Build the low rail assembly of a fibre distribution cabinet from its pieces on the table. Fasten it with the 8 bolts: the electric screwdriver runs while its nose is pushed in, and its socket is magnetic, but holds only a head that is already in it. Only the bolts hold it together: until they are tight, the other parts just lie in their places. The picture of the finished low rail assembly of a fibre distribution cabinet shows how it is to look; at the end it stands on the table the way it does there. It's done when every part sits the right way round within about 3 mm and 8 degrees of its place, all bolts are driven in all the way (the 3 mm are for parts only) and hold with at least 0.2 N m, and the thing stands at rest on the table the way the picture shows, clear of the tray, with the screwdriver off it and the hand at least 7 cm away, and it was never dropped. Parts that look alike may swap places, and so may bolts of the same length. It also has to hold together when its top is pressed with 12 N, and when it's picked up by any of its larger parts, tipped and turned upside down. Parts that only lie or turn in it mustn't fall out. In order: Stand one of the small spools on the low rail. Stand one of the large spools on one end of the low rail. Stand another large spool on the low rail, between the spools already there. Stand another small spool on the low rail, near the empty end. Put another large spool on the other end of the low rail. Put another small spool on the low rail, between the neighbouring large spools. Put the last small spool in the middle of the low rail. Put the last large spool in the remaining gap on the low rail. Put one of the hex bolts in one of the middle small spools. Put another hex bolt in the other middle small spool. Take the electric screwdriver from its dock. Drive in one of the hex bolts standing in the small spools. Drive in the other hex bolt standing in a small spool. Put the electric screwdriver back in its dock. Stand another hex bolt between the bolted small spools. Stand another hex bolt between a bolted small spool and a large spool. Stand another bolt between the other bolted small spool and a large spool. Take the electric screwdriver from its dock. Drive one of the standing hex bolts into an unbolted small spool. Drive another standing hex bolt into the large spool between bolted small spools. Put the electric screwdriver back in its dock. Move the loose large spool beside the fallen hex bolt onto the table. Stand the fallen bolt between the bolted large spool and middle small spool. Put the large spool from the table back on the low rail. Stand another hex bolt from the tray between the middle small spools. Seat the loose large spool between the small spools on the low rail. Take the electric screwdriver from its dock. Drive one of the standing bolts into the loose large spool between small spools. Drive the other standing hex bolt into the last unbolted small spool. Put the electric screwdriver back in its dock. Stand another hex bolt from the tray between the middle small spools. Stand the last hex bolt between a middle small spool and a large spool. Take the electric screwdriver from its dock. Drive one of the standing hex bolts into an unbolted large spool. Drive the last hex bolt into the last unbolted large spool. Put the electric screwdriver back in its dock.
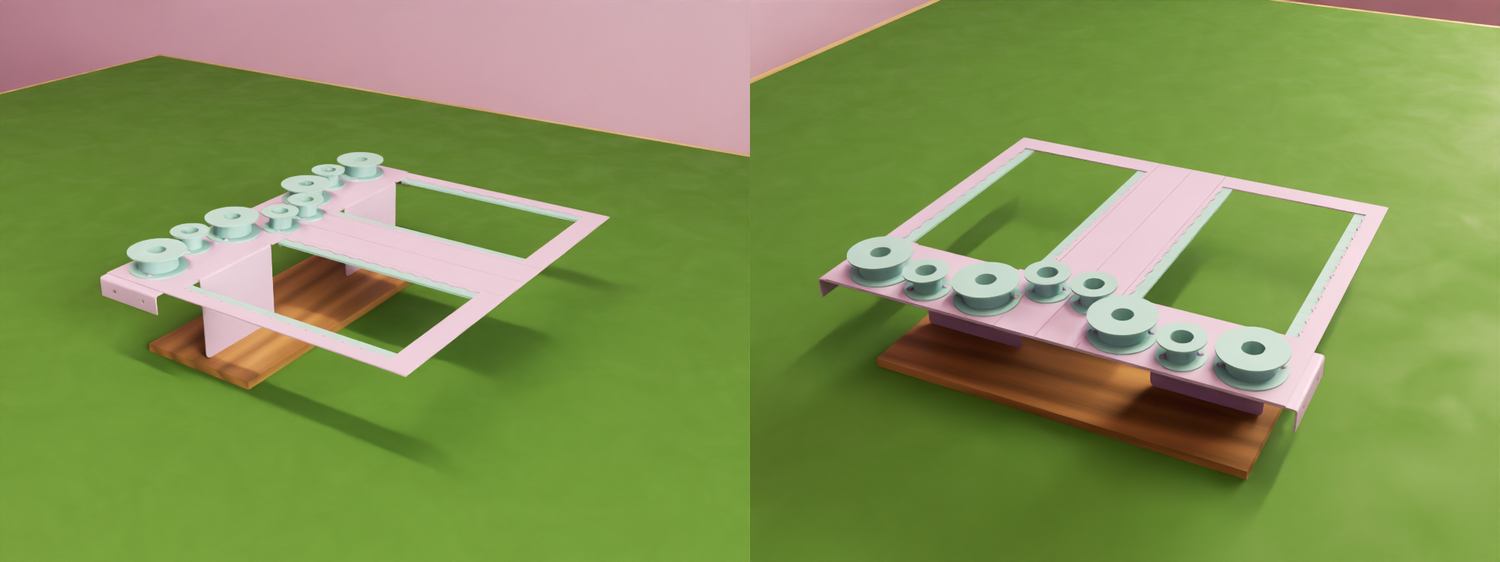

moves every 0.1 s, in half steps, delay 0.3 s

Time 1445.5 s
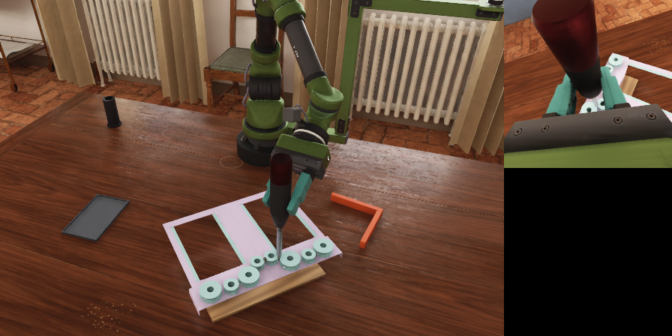C536 R511626394458551425413500549038e509552496

R500502503
R500500500
hold
hold
hold
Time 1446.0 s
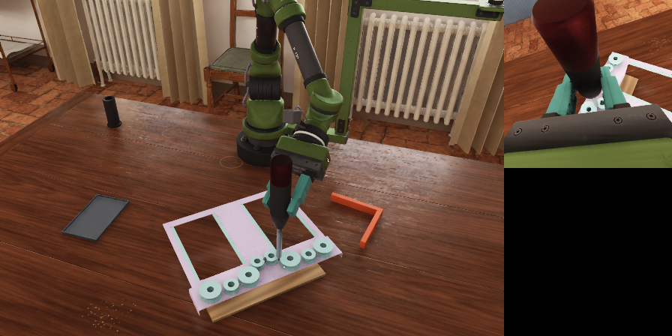C536 R511627394458551425413500549038e509553495

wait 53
R500502500
R500506500
R502508501
R502510501
hold
hold
hold
hold
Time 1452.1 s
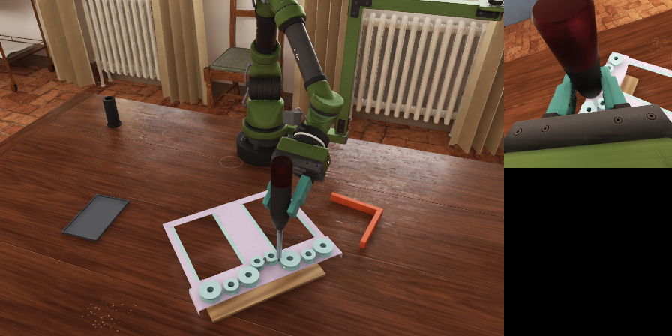C536 R511628394458550425413500549038e510553495

hold
R500502500
hold
R500502500
hold
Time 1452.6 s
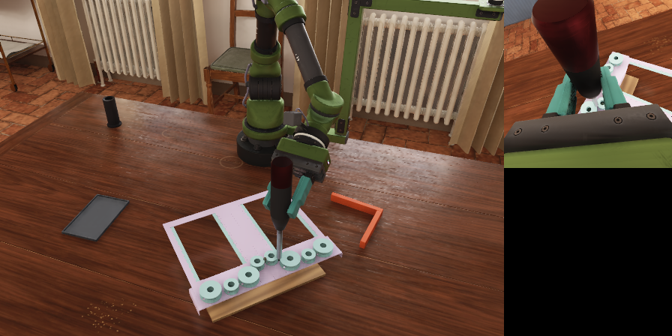C536 R511628394458550425413500549038e510553495

hold
R502502501
hold
hold
hold
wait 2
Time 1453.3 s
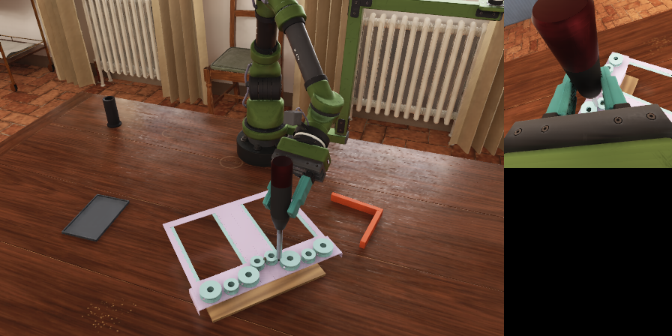C536 R511628394458550425413500549038e510553495

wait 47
R500502500
R500498500
R498494499
R500494497
R501492496
R499490494
R497490493
R497492493
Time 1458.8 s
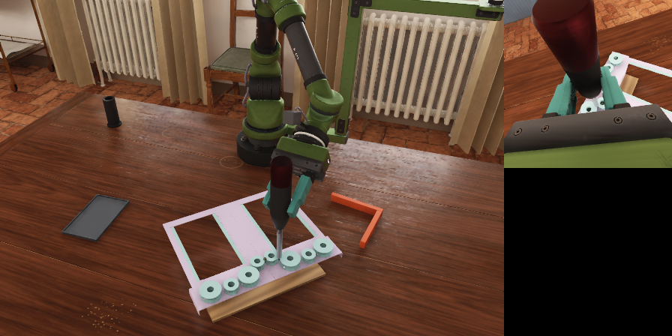C536 R511628394458551425413500549038e509553495

R497492493
R502488497
R510486502
R525486510499500502500
R537490516
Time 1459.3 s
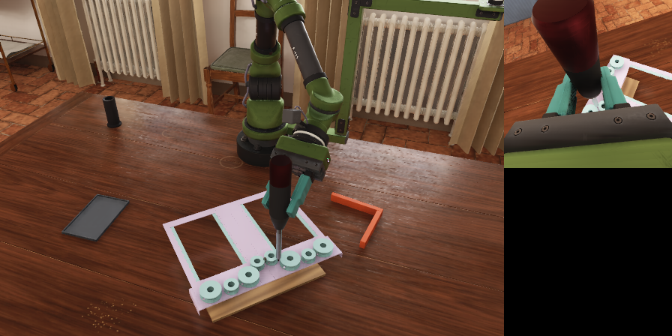C536 R511626392458551425413500549038e509553495

R550494520
R554498523
R556500524
R556500524
R548502519
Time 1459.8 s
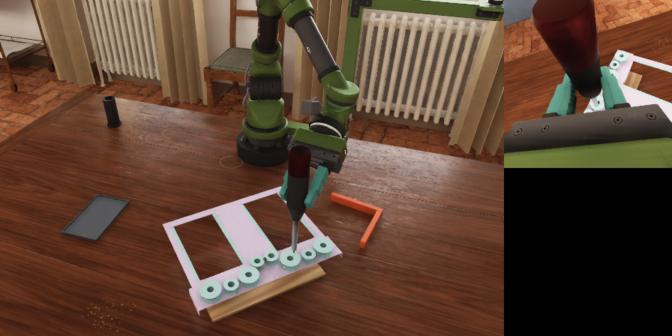C536 R520624396458551425413500549038e511552496

R539504515
R525508510502500501500
R512510504
R504508501
R500506500
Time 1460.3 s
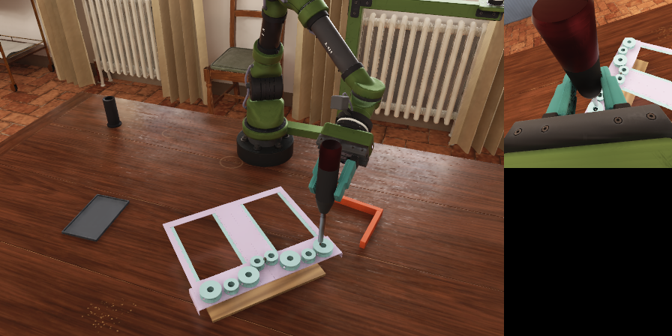C536 R533625402458551425413500549038e515553495

R500502500
hold
hold
hold
hold
hold
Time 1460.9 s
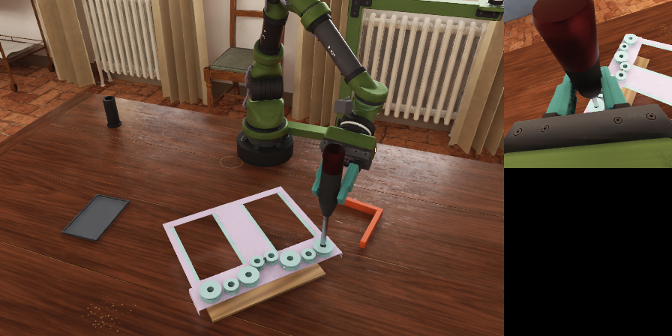C536 R534627402457551426413499549038e516554493

hold
hold
hold
hold
hold
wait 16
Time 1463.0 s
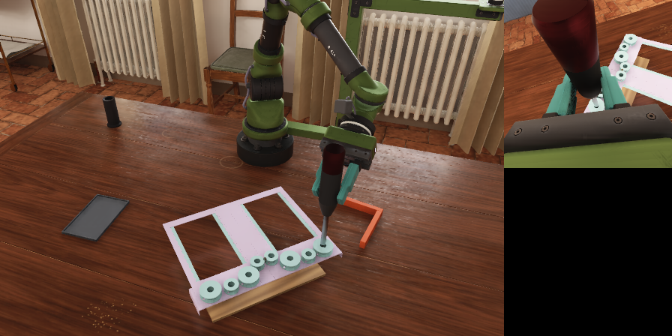C536 R534627402457551426413499549038e516554493

hold
hold
hold
hold
hold
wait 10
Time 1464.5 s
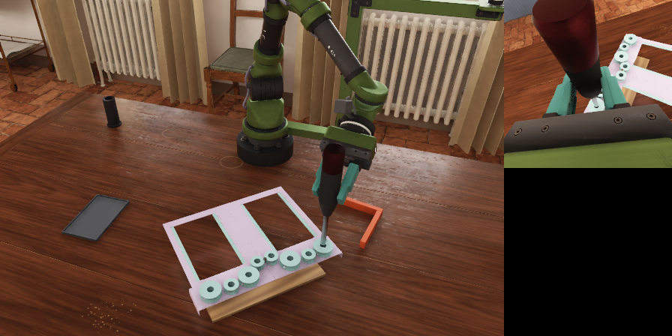C536 R534627402457551426413499549038e516554493

hold
hold
hold
hold
hold
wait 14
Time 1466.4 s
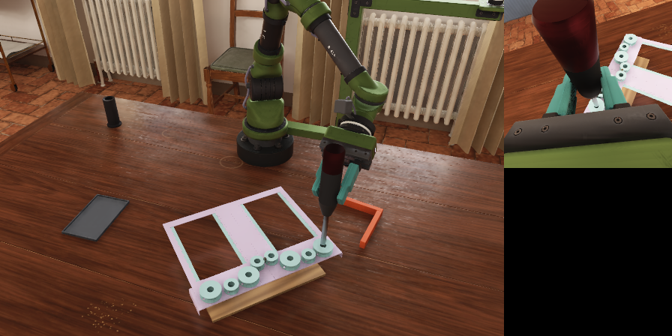C536 R534627402457551426413499549038e516554493

hold
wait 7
R502502501
R502504501
R502504501
R500504500
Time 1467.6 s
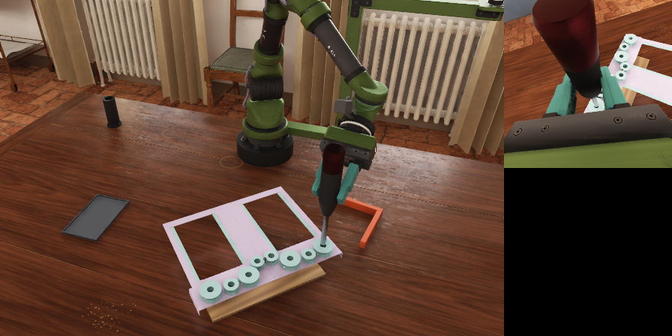C536 R534627402457551425413499549038e516554493

R500504500
R500504500
R500504500
R500504500
R502504501
